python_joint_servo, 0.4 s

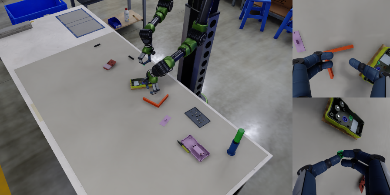R joints -26 -14 97 12 -85 20, 397 -48 837, 55 20 -81, 83 -3 55, 2, tips 0 -10 129, 12 12 130, -12 6 130. L joints 10 8 79 39 -87 73, 544 235 866, 18 3 -98, -1 -100 -3, 34, tips 0 26 130, 12 -25 130, -12 -25 131. Torso joints 767. Base. Camera 1230 1131 1995, -41 -56 -73, -81 59 0
right.servo_j([-0.461, -0.240, 1.692, 0.209, -1.485, 0.343])
right.gripper.move(0.002)
right.move_thumb(0.000, -0.010, 0.129)
right.move_index(0.012, 0.012, 0.130)
right.move_middle(-0.012, 0.006, 0.130)
left.servo_j([0.181, 0.145, 1.376, 0.689, -1.513, 1.278])
left.gripper.move(0.034)
left.move_thumb(0.000, 0.026, 0.130)
left.move_index(0.012, -0.025, 0.130)
left.move_middle(-0.012, -0.025, 0.131)
torso.move(0.767)
base.move(0.000, 0.000, 0.000)

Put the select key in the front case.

right.servo_j([-0.491, -0.209, 1.652, 0.071, -1.468, 0.069])
right.gripper.move(0.000)
right.move_thumb(0.000, -0.008, 0.128)
right.move_index(0.012, 0.008, 0.128)
left.move_middle(-0.012, -0.025, 0.130)
